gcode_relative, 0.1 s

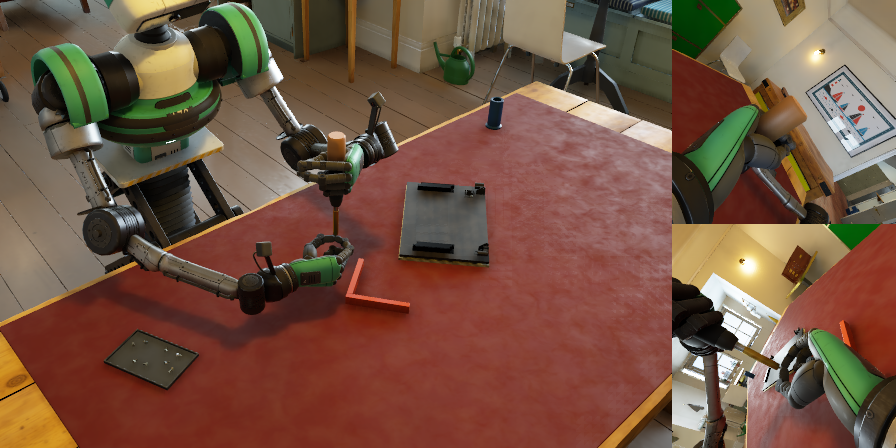R 549 100 882, -49 87 9, 87 50 -5, 0, tips 17 39 106, 19 52 108, 6 44 70, -10 41 62, -22 40 57. L 526 36 1058, -41 -91 5, -91 41 0, 0, tips 14 -46 121, 24 -44 124, 5 -46 123, -9 -34 67, -21 -35 66. Base. Camera 1409 -653 1720, -62 54 -58, 66 75 0

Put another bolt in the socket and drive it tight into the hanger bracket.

T1 G91 G1 X0.3 Y0.0 Z-2.3
